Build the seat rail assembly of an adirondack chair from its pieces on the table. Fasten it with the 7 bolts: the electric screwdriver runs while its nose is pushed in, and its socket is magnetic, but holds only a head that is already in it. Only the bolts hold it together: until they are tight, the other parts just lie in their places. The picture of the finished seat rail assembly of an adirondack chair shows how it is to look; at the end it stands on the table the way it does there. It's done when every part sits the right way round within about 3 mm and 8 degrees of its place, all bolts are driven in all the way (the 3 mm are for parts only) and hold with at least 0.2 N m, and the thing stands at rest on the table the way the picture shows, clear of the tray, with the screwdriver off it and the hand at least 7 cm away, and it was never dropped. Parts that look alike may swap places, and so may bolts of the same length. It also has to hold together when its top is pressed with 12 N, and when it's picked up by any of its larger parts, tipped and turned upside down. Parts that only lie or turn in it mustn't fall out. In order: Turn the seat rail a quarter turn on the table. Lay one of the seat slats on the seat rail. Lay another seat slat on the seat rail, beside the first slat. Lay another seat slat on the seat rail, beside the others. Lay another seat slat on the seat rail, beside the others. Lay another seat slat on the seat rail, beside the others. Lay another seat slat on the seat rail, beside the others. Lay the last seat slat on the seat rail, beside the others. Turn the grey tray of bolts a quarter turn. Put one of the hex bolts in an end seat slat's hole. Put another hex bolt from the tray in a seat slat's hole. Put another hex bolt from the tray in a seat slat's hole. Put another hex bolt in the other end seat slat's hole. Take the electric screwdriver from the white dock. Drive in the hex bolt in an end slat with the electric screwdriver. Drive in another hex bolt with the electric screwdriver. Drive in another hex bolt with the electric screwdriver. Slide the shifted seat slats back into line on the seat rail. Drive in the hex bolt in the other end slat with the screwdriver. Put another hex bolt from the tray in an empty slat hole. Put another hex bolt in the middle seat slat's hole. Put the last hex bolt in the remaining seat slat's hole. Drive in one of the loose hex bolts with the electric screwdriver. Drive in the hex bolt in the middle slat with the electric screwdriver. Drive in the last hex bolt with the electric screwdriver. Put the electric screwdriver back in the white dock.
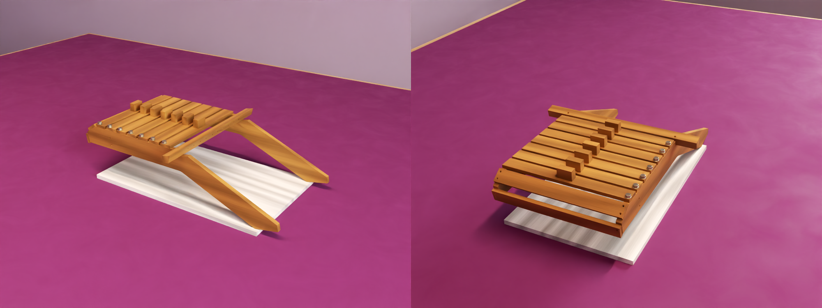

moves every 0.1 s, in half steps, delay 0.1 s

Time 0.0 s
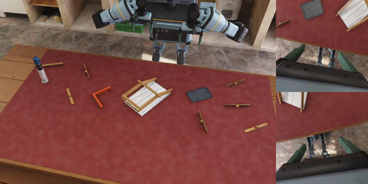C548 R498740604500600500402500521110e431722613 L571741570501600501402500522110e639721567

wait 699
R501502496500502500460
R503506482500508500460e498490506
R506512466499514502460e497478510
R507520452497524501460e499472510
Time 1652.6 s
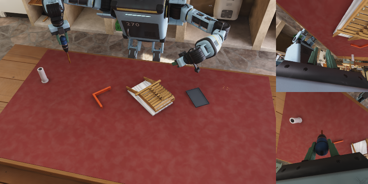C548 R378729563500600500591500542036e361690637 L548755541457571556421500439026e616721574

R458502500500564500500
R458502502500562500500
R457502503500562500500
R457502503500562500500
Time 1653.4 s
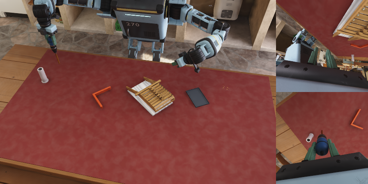C548 R359731564500600500587500451036e359693639 L548755541457571556421500439026e616722574

R453502502500560500500
R453502502500560500500
R451502502500560500500
R449502501500560500500e502494492
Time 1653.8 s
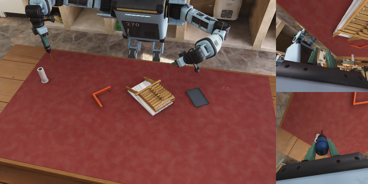C548 R348732564500600500556500417036e359694639 L548755541457571556421500439026e616721574

R447502502500558500500
R445504502499556502500e502508488
R442510505501554503500
R443508503500548500500
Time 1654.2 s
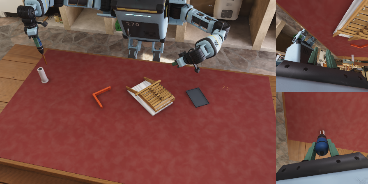C548 R337733565500600500516500401036e359694637 L548756541457570556421500439026e616721574

R449504501500542500500
R462510501500530500500
R475516501499516502500
R485516502499508502500
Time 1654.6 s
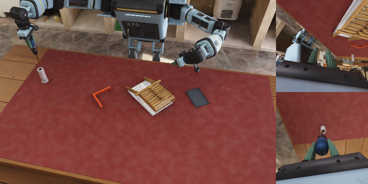C548 R327736565500600500489500401036e360696633 L548755541457571556421500439026e616722574

R496506501500502500500
hold
hold
hold
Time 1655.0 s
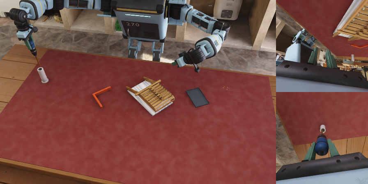C548 R325737565500600500487500401036e360697633 L548755541457571556421500439026e616722574

R500498500
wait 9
R500500500
R497512495
R492526491
R494540494
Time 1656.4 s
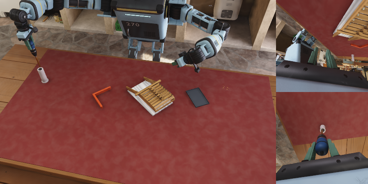C548 R325739565500600500487500401036e360697632 L548755541457571556421500439026e616722574

R497546495
R501550498
R501552498
R499554497
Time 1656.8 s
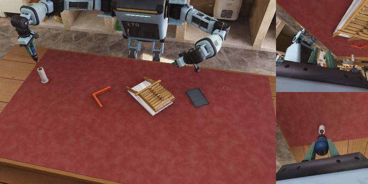C548 R324749564500600500487500401036e359701632 L548755541457571556421500439026e616722574

R499552497
R501548498
R501542498
R500530500
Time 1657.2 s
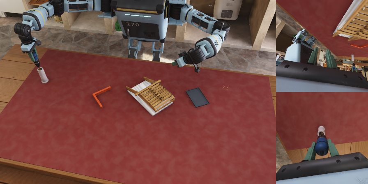C548 R324760563500600500487500401036e358706632 L548755541457571556421500439026e616722574

R499520502
R501514503
R501514503
R501512503
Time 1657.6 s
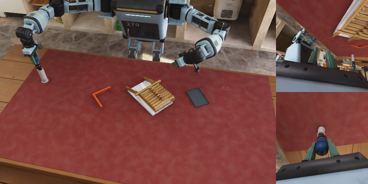C548 R324766563500600500487500401036e358708633 L548755541457571556421500439026e616722574

R501512503
hold
R501502498500502500526
R501500498
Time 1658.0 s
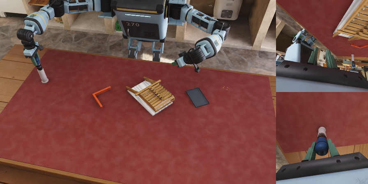C548 R324769564500600500487500401036e357709633 L548755541457571556421500439026e616722574

hold
hold
L500500500
hold
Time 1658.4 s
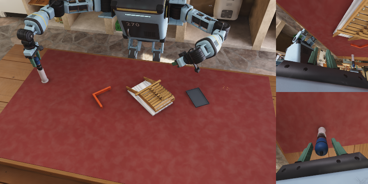C548 R324769564500600500486500401062e357709633 L548755541457571556421500439026e616722574

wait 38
R500492500
R500480500
R500464500e502480501
R500450500 Le500494500
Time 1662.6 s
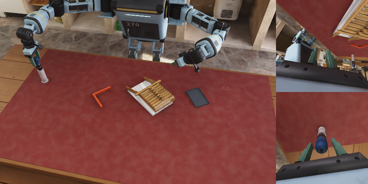C548 R324766564500600500486500401062e358708633 L548755541457570556421500439026e616722574

R501442498e505476497
R499448502 Le500508500
R501444498
R501472504
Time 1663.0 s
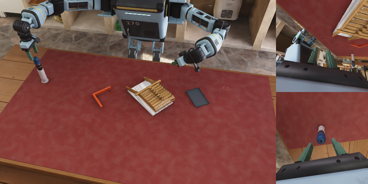C548 R324754563500600500486500401062e358703633 L548755541457571556421500439026e616720574

R500478500
hold
hold
hold
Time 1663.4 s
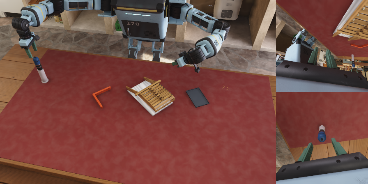C548 R324750564500600500486500401062e359702632 L548755541457571556421500439026e616721574

R500500500
hold
hold
hold
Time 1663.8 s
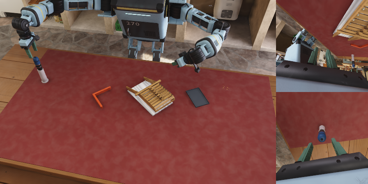C548 R324750564500600500486500401062e359702632 L548755541457571556421500439026e616721574

hold
hold
hold
hold
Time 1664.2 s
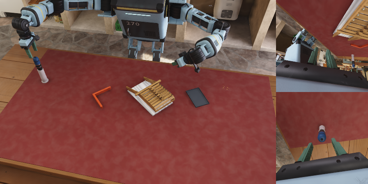C548 R324750564500600500486500401062e359702632 L548755541457571556421500439026e616721574

done
